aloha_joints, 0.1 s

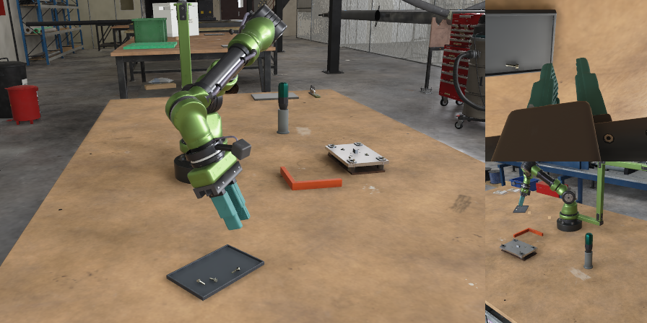R joints 53 51 -63 101 45 89 49, 30 -452 832, 38 -10 -92, 57 81 15, 22. Camera -70 -1216 1199, 14 94 -32, 99 -15 -2
[0.922, 0.891, -1.105, 1.765, 0.794, 1.561, 0.849, 0.24]

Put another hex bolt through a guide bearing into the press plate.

[0.980, 0.978, -1.133, 1.685, 0.934, 1.518, 0.889, 0.24]
